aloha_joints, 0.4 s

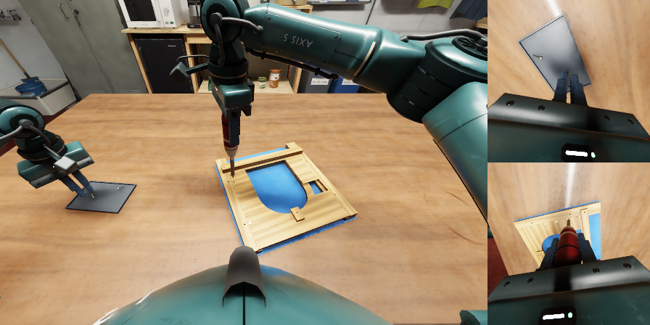R joints 102 8 -83 81 -80 100 -35, 450 29 189, 0 1 -100, 94 34 1, 34. L joints 54 77 -52 105 -96 95 72, 404 419 47, 0 0 -100, -73 69 0, 8. Torso joints 256. Base. Head 0 44. Camera 112 0 428, 72 0 -69, 0 -100 0
[0.948, 1.350, -0.907, 1.834, -1.680, 1.656, 1.253, 0.07, 1.780, 0.140, -1.440, 1.416, -1.391, 1.748, -0.616, 0.31, 0.256, 0.000, 0.000, 0.000, 0.001, 0.767]

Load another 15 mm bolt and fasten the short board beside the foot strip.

[0.948, 1.350, -0.907, 1.834, -1.680, 1.656, 1.254, 0.08, 1.758, 0.150, -1.453, 1.437, -1.408, 1.728, -0.610, 0.00, 0.256, 0.000, 0.000, 0.000, 0.002, 0.767]
